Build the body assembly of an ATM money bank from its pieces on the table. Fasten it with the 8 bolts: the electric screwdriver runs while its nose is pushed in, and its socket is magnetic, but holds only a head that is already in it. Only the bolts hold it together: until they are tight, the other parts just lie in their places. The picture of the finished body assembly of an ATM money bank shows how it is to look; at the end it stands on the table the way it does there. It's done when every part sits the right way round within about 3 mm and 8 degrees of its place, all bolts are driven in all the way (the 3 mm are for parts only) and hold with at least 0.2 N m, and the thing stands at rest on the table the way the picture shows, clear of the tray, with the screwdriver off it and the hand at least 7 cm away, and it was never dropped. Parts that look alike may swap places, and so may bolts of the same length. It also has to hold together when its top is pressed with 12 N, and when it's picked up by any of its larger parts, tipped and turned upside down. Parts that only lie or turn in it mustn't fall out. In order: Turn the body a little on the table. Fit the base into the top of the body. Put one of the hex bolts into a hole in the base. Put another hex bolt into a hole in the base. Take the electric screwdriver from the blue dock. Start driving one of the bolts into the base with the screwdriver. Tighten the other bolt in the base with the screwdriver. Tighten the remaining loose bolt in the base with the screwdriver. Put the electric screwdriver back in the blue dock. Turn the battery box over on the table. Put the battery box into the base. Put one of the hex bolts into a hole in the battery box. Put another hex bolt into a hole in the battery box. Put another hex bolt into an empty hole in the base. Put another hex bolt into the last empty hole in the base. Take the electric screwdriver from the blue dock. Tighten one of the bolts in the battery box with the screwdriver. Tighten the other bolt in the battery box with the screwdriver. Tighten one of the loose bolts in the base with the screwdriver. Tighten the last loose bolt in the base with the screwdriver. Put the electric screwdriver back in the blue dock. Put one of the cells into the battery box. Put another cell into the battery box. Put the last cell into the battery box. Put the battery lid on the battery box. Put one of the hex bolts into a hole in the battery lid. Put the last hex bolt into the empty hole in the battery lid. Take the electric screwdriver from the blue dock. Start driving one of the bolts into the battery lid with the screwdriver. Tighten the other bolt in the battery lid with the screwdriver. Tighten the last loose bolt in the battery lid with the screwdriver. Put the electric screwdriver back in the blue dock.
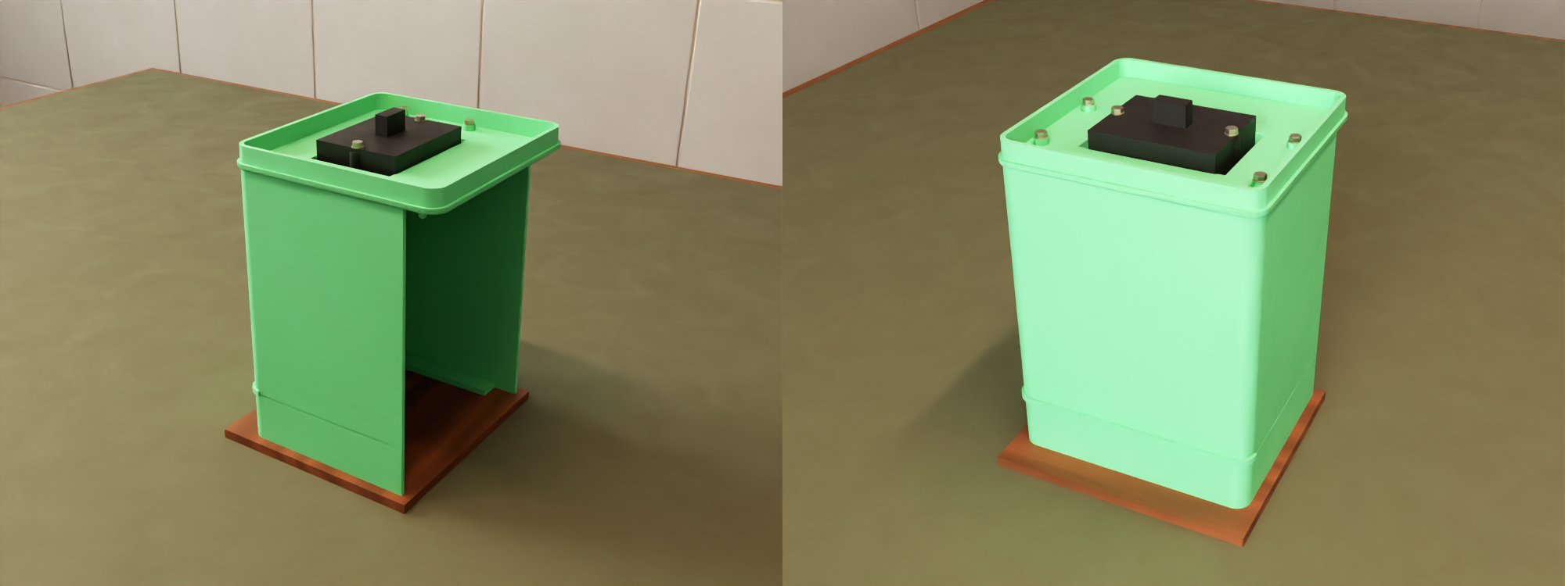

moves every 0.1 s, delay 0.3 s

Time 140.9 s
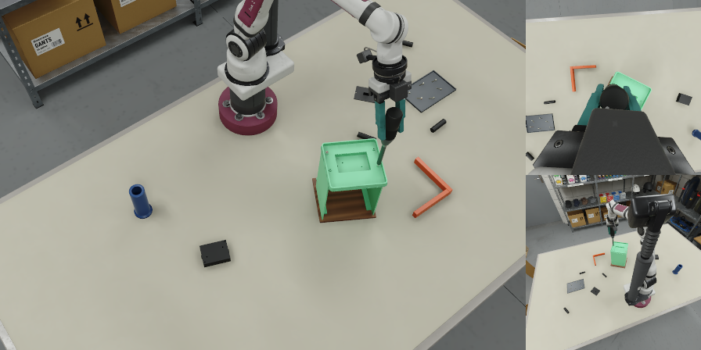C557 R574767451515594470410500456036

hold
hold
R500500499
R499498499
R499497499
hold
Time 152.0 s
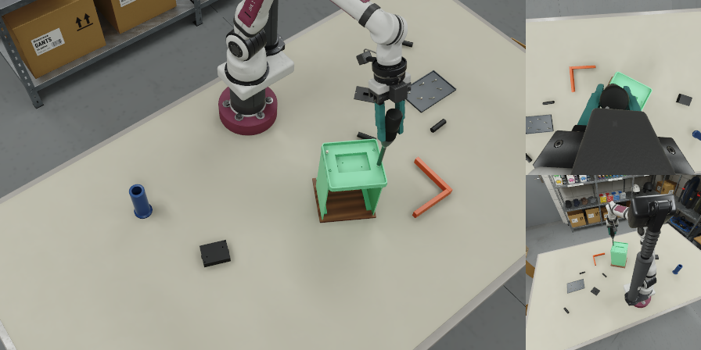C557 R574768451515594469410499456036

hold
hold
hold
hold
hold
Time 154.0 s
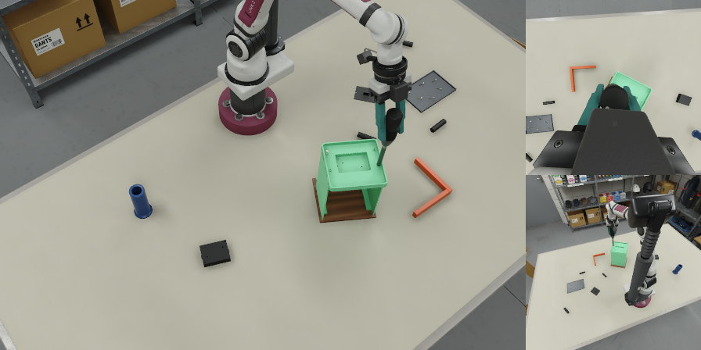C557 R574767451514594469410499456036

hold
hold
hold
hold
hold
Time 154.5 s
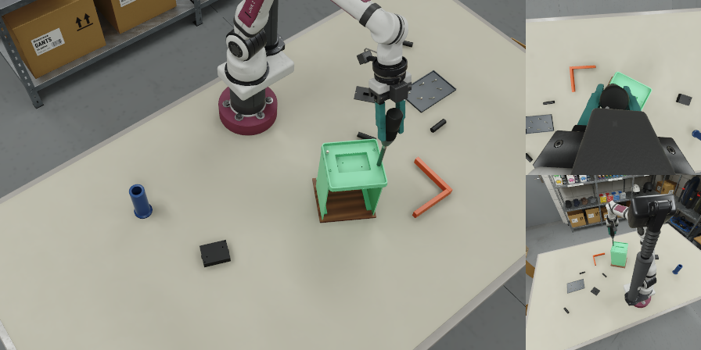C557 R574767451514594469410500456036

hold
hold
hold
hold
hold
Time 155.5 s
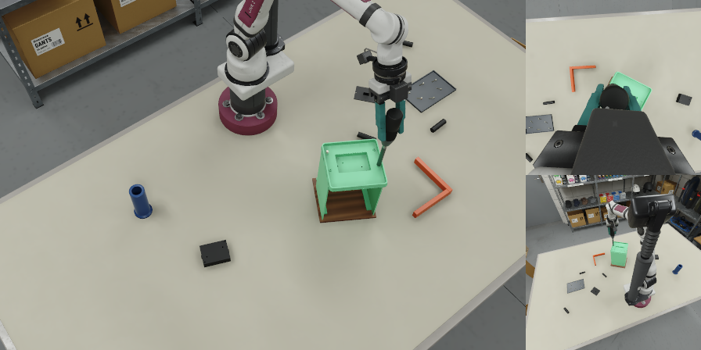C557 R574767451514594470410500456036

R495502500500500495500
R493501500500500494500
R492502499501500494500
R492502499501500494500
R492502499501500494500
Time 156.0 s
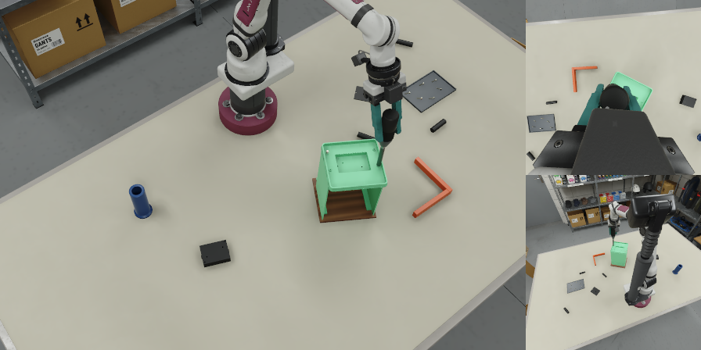C557 R572768451521593470411506456036

R492502499501500494500
R492502499501500494500
R492502500501500495500
R492503500501500495500
R493503500501501494500
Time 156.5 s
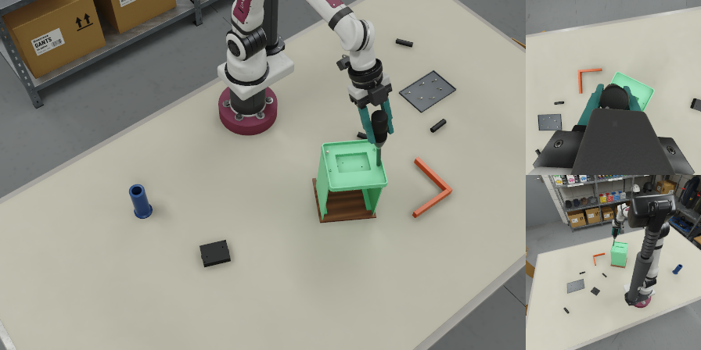C557 R568768450533590472412518455036

R493503500501500495500
R493503499501500495500
R492504499502500494500
R493504499502500494500
R494503499501500496500
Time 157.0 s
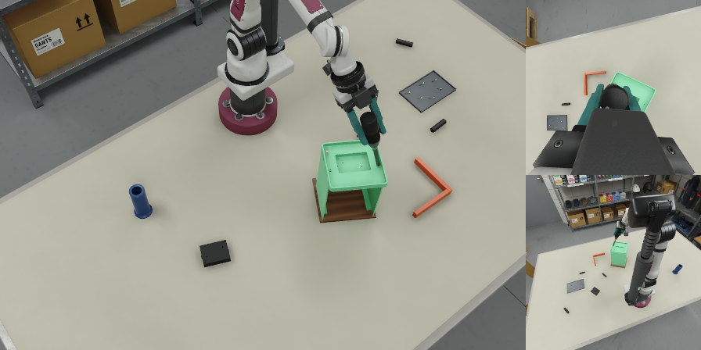C557 R564769450544586472415529455036

R494502499501500497500
R495501499500500498500
R495499500
R493492500500500502500
R491483501
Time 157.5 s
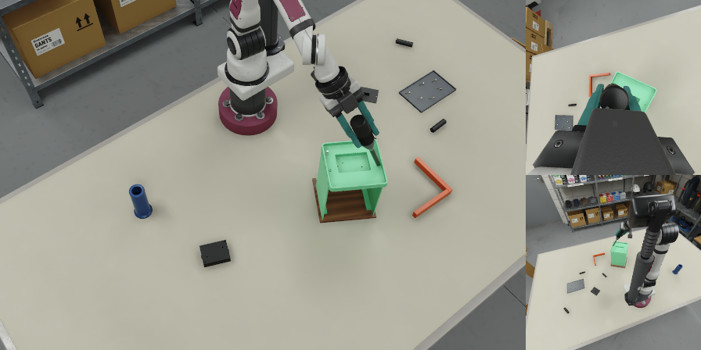C557 R561770450553581474419539456036

R486479506501498507500
R479482514501496517500
R473487519499497523500
R472490519496500524500
R477495515496502520500
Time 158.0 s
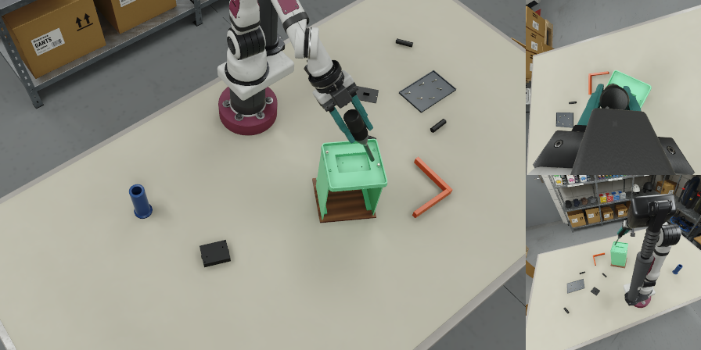C557 R555763452546585475417532455036

R486503508497503513500
R494506503498502506500
hold
R500500501
hold
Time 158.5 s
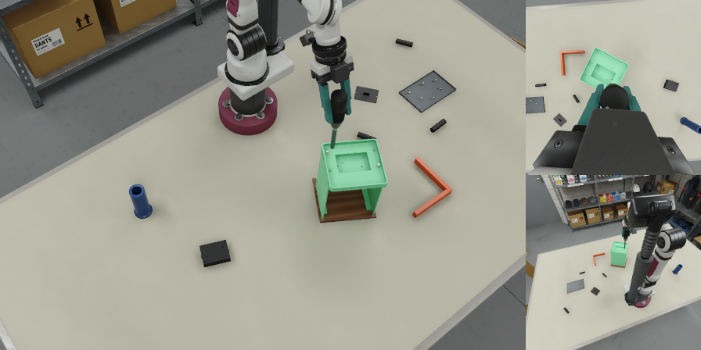C557 R544762459516594470410501455036

hold
hold
hold
hold
hold
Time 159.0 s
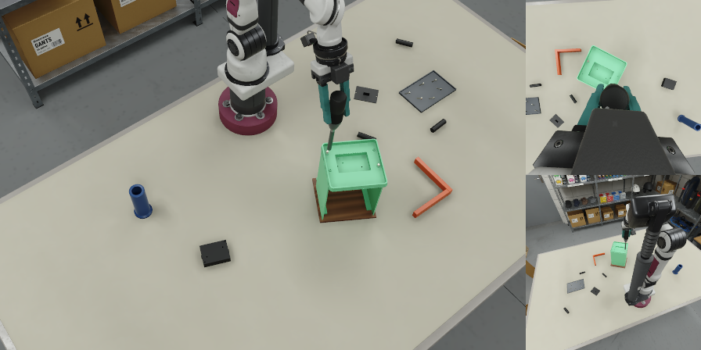C557 R544762459515594470410500456036

hold
hold
hold
hold
hold
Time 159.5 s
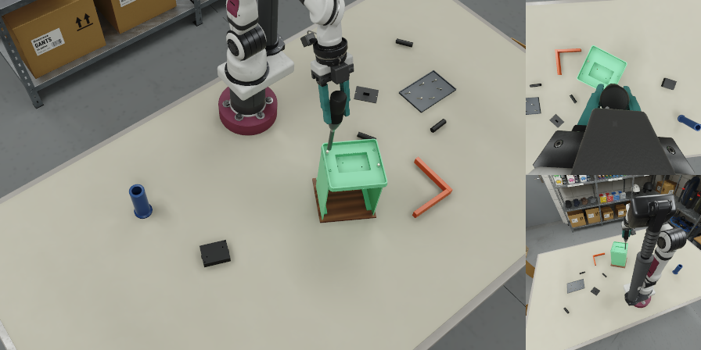C557 R544762459515594470410500456036

hold
R499501501
R498505502
R498508503
R499509503
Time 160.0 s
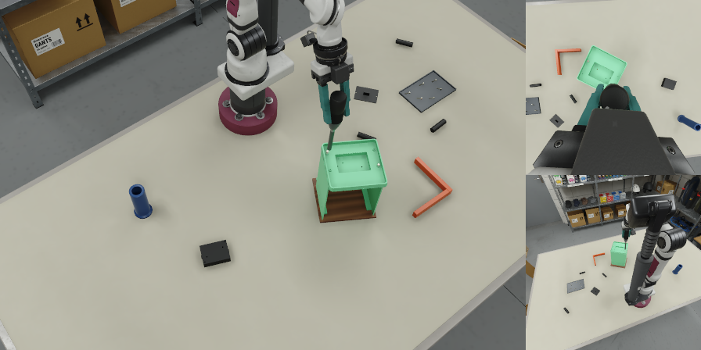C557 R544762459515594470410500456036

R500508502
R500506501
R500504500
hold
hold
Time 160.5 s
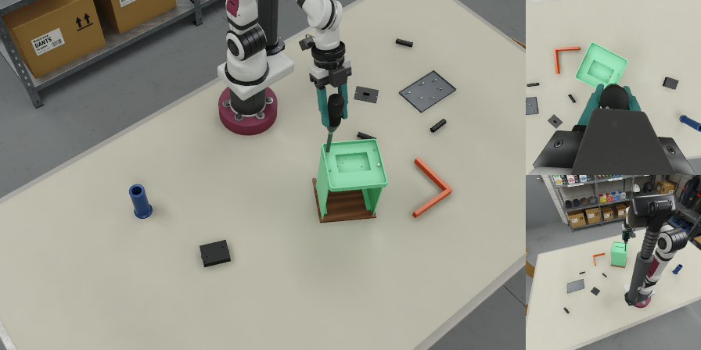C557 R544766460515594469410500456036

hold
hold
hold
hold
hold
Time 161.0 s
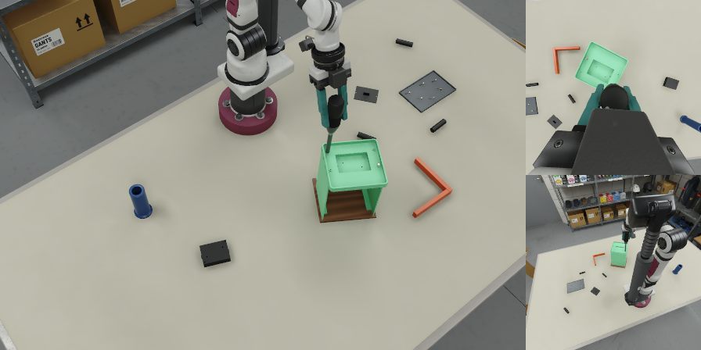C557 R544767460515594470410500456036

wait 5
R500503500
R500504500
R500505500
R500505500
R500505500
R500505500
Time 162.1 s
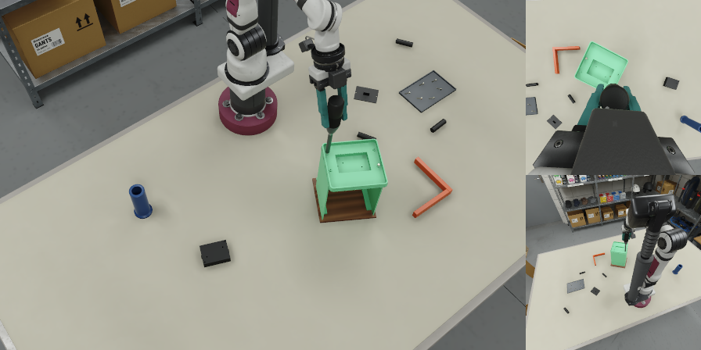C557 R544767460515594470410500456036

R500505500
R500506500
hold
hold
hold
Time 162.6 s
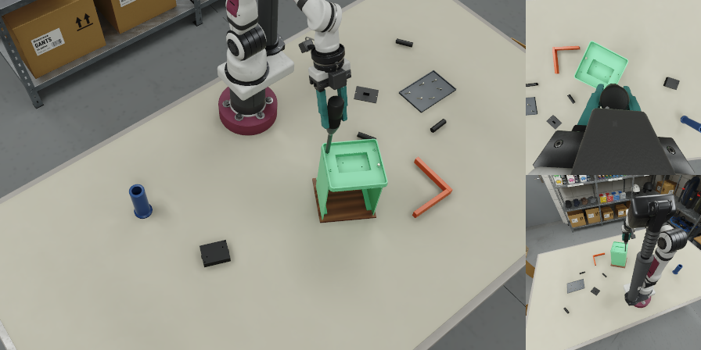C557 R544768460515594470410500456036

hold
R500506500
hold
hold
R500506500
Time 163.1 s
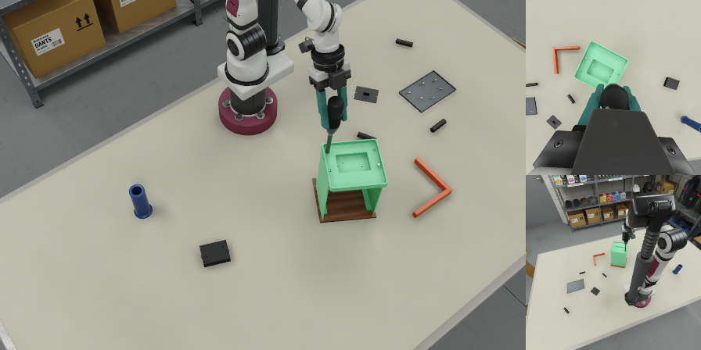C557 R544768460515594470410500455036

hold
hold
hold
hold
hold
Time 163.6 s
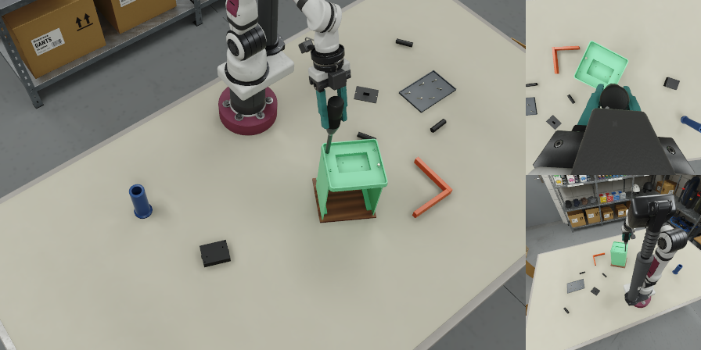C557 R544768460515594469410500455036

hold
R500506500
hold
hold
R500506500
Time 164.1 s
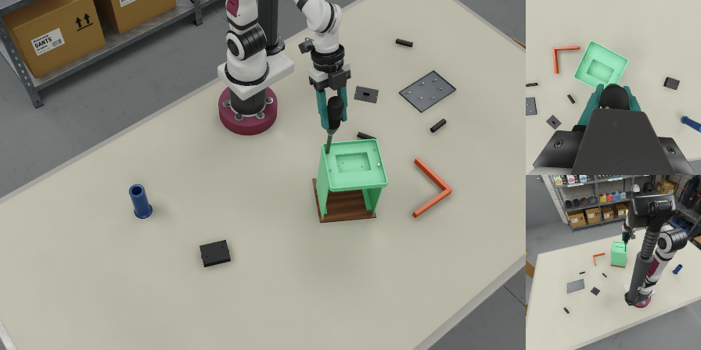C557 R544768460515594470410500455036

hold
R500506500
hold
R500506500
hold
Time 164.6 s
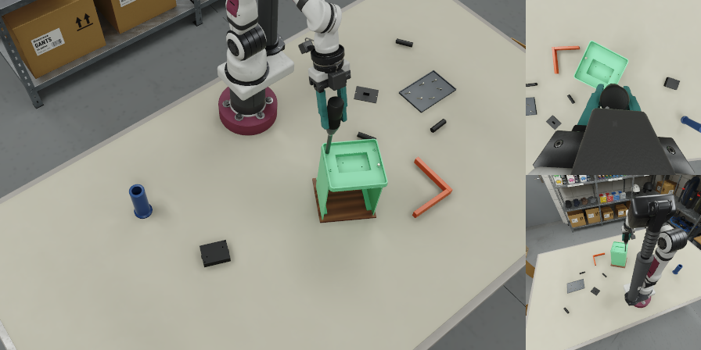C557 R544768460515594469410500455036

hold
R500506500
hold
R500506500
hold
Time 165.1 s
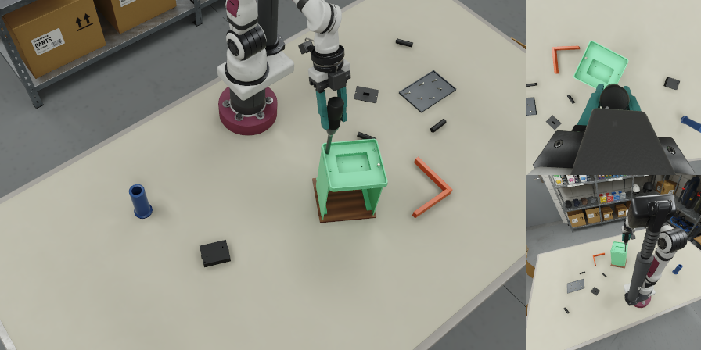C557 R544769460515594469410500455036

R500506500
hold
R500506500
hold
R500506500
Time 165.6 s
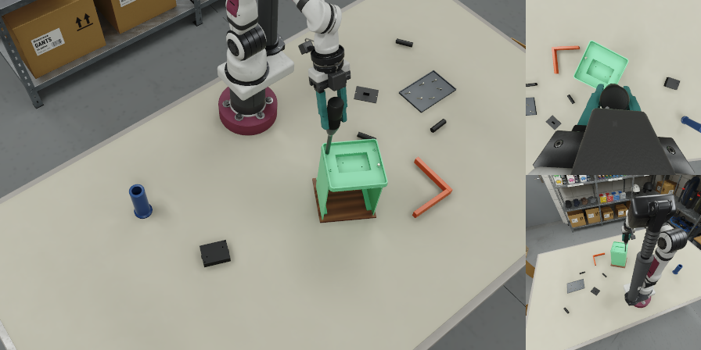C557 R544769460515594469410500455036

hold
R500506500
hold
R500506500
hold
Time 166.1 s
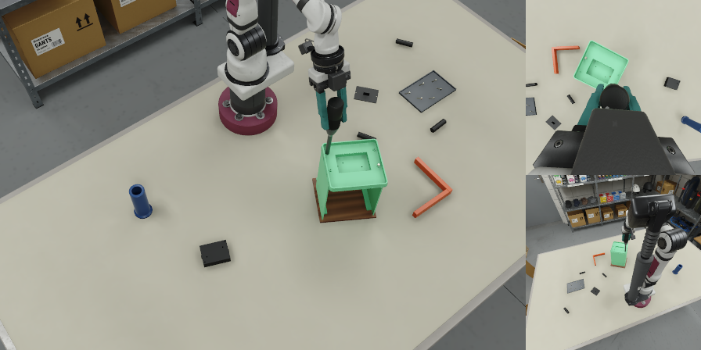C557 R544769460515594469410500455035

R500507500
hold
R500506500
hold
hold
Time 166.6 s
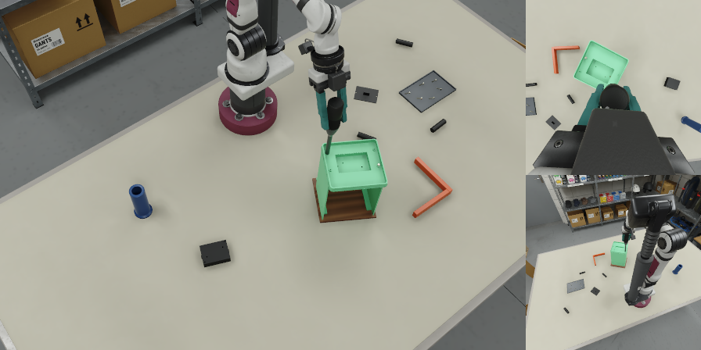C557 R544769460515594469410500455035

hold
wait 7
R500505500
R500503500
R501501500
R502499500500500501500
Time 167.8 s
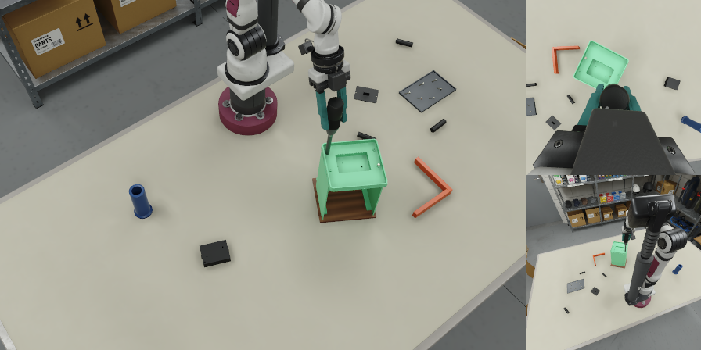C557 R544769460515594469410500456035

R504500501500500503500
R505501501500500504500
R506502501500500505500
R507502501500500505500
R507502501500500505500
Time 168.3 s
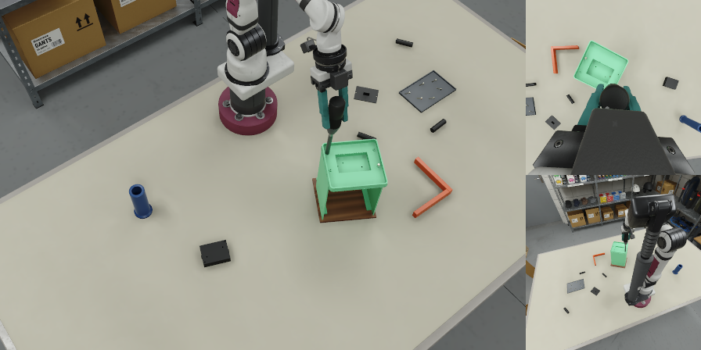C557 R545768460512594469410497456035

R508503500500500506500
R509503500500499506500
R509503501500499506500
R509503501499500506500
R509503501499500506500
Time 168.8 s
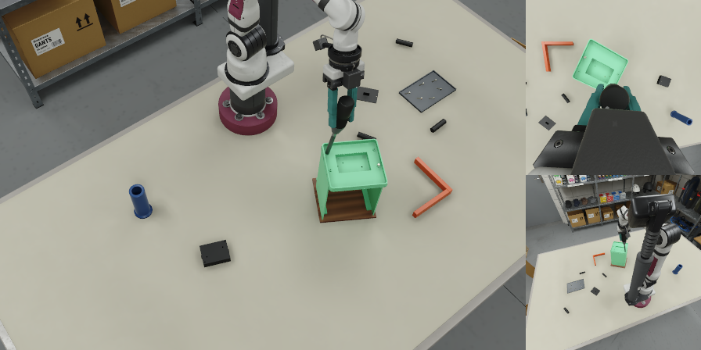C557 R549769460501595468411486456035

R508503501500500506500
R508503501500500506500
R508503501499500506500
R508504501499500505500
R507504501500499505500
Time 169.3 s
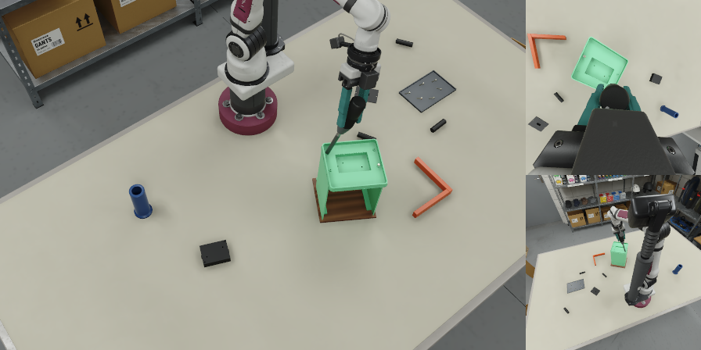C557 R553769461488594467414474456035

R507503501500499505500
R506502501500500503500
R506500501500500501500
R506496501
R507489501
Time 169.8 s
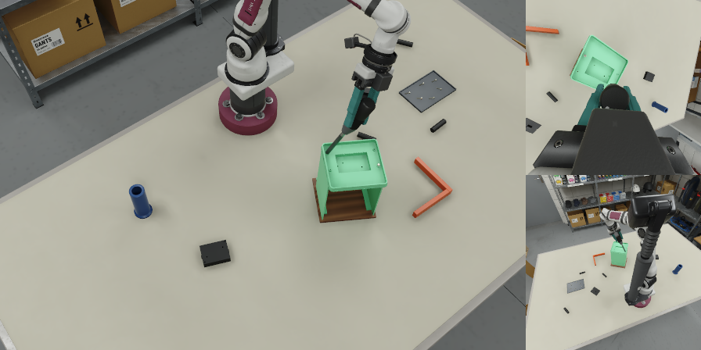C557 R556771461477591466418463456035

R512483497501500496500
R522480487503499487500
R530480479504499479500
R534483475502500474500
R530490477500501476500
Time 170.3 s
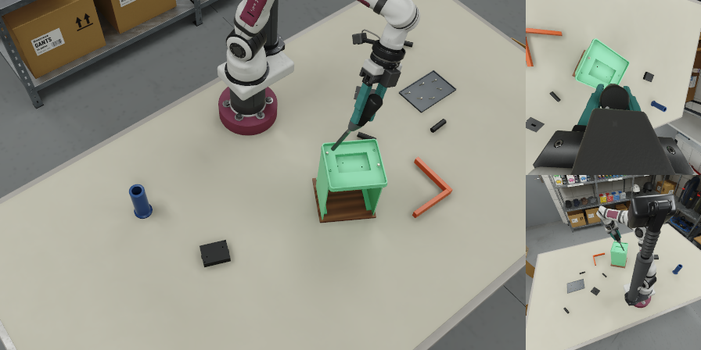C557 R561766461481592467417467456035

R519499485499501483500
R509504494499500491500
hold
hold
R500500500
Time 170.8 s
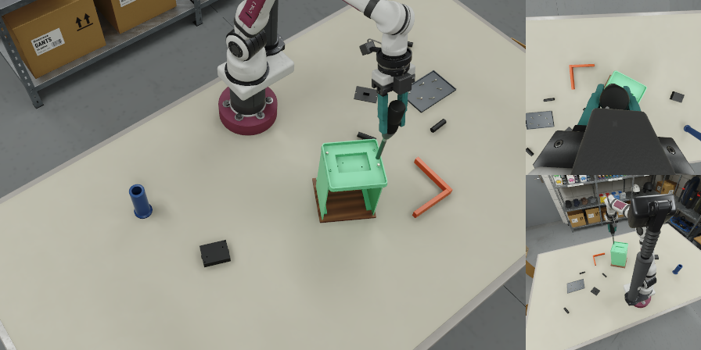C557 R574761451513595470410498455035

hold
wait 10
R499500500
R498504501
R498509501
R498511501
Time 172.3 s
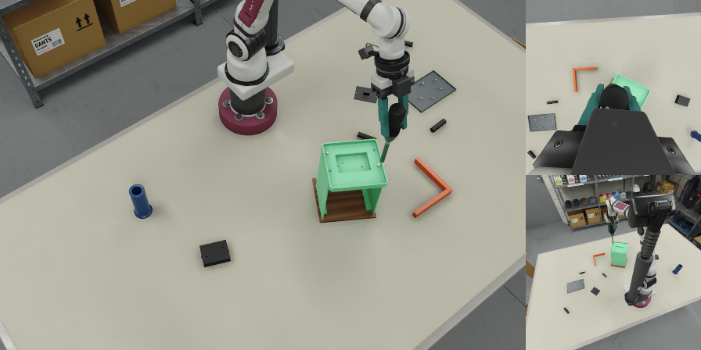C557 R575763450516594470411501455035

R498511501
R498508501
R499505500
hold
hold
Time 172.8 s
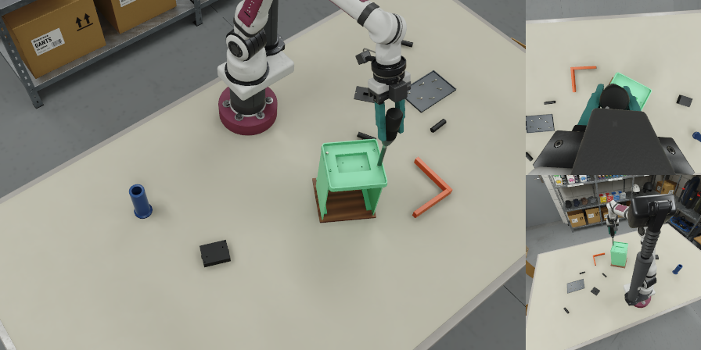C557 R574767451516594469411501455035

hold
hold
hold
hold
hold
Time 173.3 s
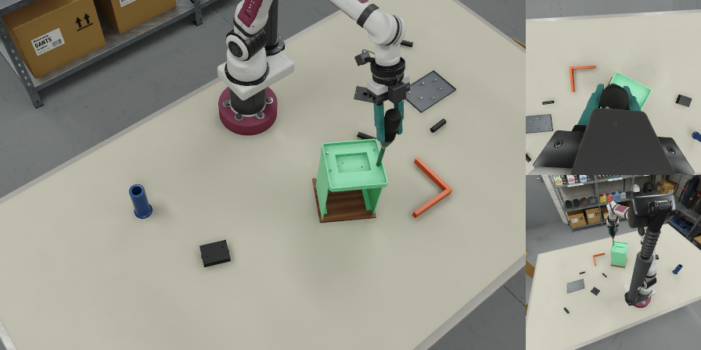C557 R574768451515594470411500455035

hold
hold
hold
hold
hold
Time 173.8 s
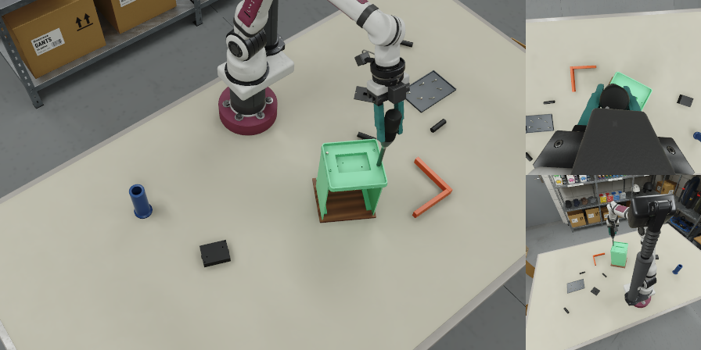C557 R574768451516594470411501455035

hold
hold
R500504500
R500505500
R500505500
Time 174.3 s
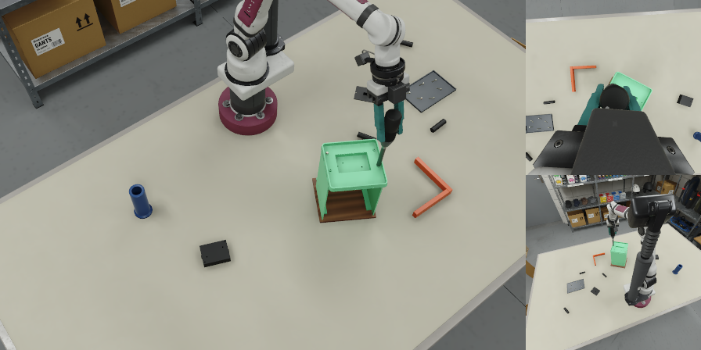C557 R574768451516594470411501455035

R500505499
R500505499
hold
R500506500
hold
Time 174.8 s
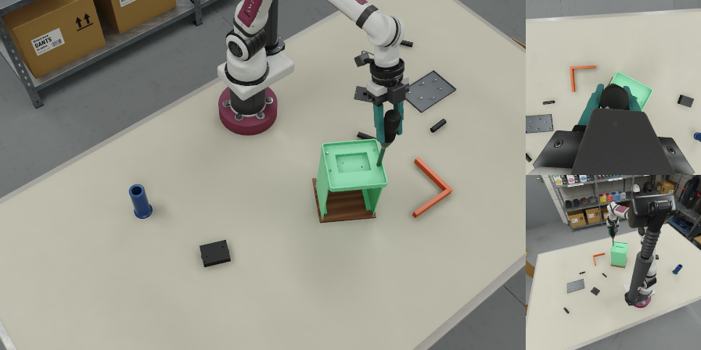C557 R574769451516594470411501455035

hold
R500506499
hold
hold
hold
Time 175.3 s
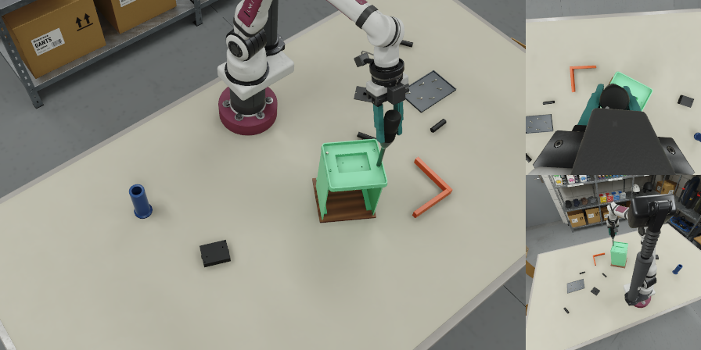C557 R574769451516594470411501455035

R500507499
hold
hold
R500506500
hold
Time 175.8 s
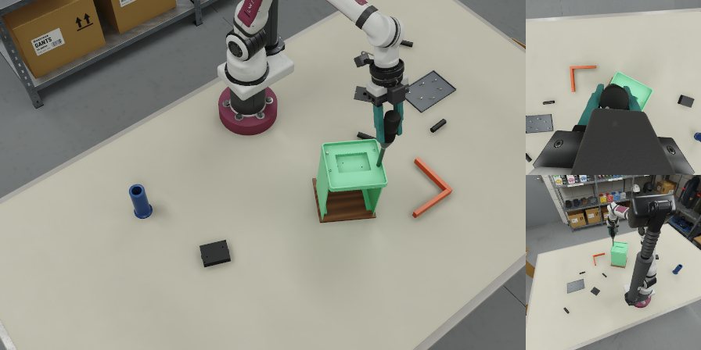C557 R574769451516594470411501455035

hold
R500506499
hold
hold
hold
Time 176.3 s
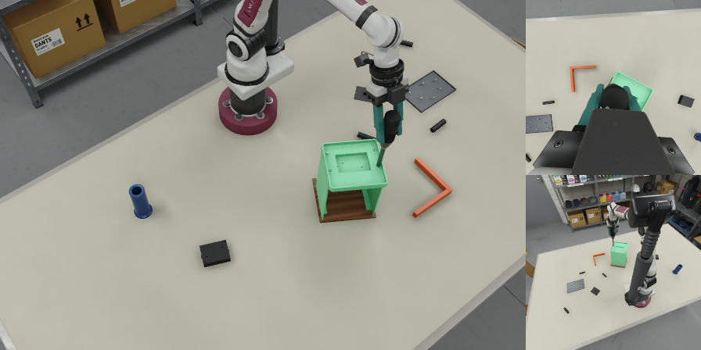C557 R574769451516594470411501455035

hold
hold
hold
hold
hold
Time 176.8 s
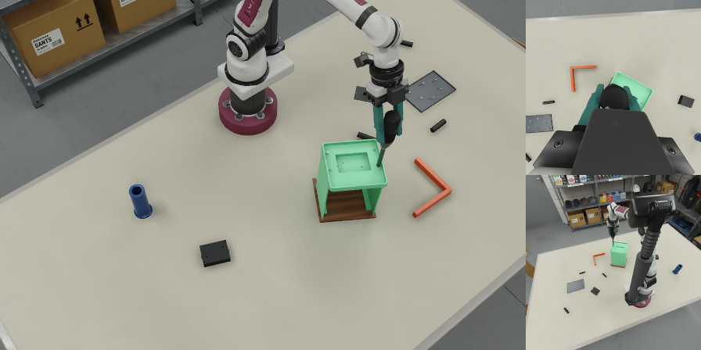C557 R574769451516594470411501455035

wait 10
R500504499
R500502499
R499500499
R498499499500500499500
R496500499500500497500
R494501499500501495500
R493502499500501494500
R493502499500500494500
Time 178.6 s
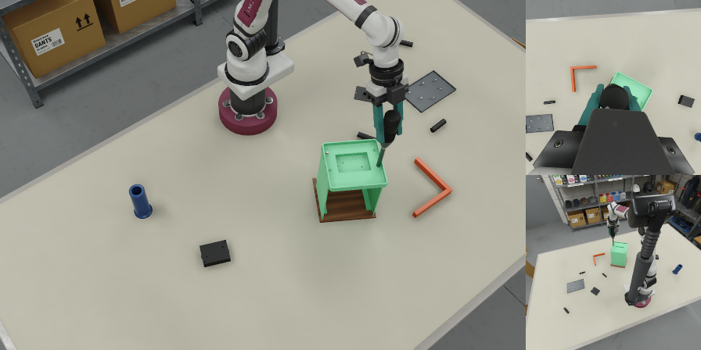C557 R573768451518594470411503455035

R492502499501500494500
R491502499501500494500
R491503499501500494500
R492503499501500495500
R492503499501501495500
